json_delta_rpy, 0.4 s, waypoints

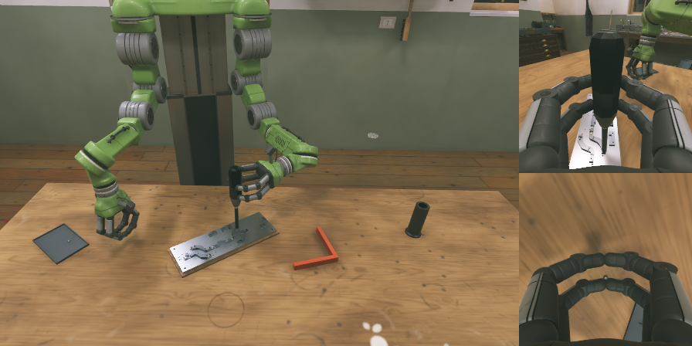R 515 -290 34, 7 7 -100, 77 -64 1, 0, tips 18 -7 130, 18 6 130, -18 7 131, -18 -7 131. L 547 50 173, 34 -93 -11, -94 -34 0, 27, tips 18 21 146, 18 -21 145, -18 -21 145, -18 22 146. Base. Camera 1292 -64 717, -81 20 -55, 23 97 1

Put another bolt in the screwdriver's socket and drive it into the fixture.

{"right": {"position": {"x": 1.8, "y": 4.3, "z": -23.6}, "rotation": {"roll": 0.5, "pitch": 0.1, "yaw": -5.3}, "thumb": {"thumb_x": 0.0, "thumb_y": 0.9, "thumb_z": -0.4}, "index": {"index_x": 0.0, "index_y": -3.2, "index_z": -1.8}, "middle": {"middle_x": 0.0, "middle_y": -4.8, "middle_z": -3.1}, "ring": {"ring_x": 0.0, "ring_y": 4.3, "ring_z": -1.7}}, "left": {"position": {"x": -0.3, "y": -0.3, "z": -4.8}, "rotation": {"roll": 0.3, "pitch": 0.2, "yaw": -0.1}, "grip": 0.09, "thumb": {"thumb_x": -0.1, "thumb_y": -31.6, "thumb_z": -15.8}, "index": {"index_x": 1.0, "index_y": 41.8, "index_z": -23.7}, "middle": {"middle_x": 1.0, "middle_y": 39.6, "middle_z": -21.4}, "ring": {"ring_x": 1.0, "ring_y": -43.4, "ring_z": -25.3}}}
